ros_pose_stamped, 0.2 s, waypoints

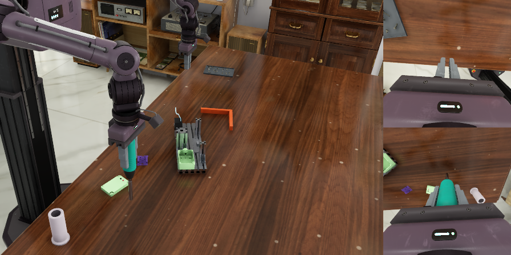R 524 -298 212, 0 -1 -100, -1 -100 1, 36. L 353 584 87, 0 0 -100, -1 -100 0, 9. Base. Camera 958 -1052 873, -28 79 -54, 93 35 4
right_pose: {position: {x: 0.5240, y: -0.2985, z: 0.2115}, orientation: {x: 1.000, y: -0.004, z: 0.002, w: 0.003}}
right_gripper: {position: 0.0362}
left_pose: {position: {x: 0.3529, y: 0.5844, z: 0.0871}, orientation: {x: 1.000, y: -0.005, z: 0.001, w: 0.000}}
left_gripper: {position: 0.0091}
base: {forward: 0.0000, left: 0.0000, turn_left: 0.000}

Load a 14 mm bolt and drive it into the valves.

right_pose: {position: {x: 0.5236, y: -0.2988, z: 0.2126}, orientation: {x: 1.000, y: -0.007, z: -0.003, w: 0.001}}
right_gripper: {position: 0.0262}
left_pose: {position: {x: 0.3529, y: 0.5843, z: 0.0873}, orientation: {x: 1.000, y: -0.005, z: 0.001, w: 0.002}}
left_gripper: {position: 0.0096}
base: {forward: 0.0305, left: 0.0977, turn_left: 0.000}
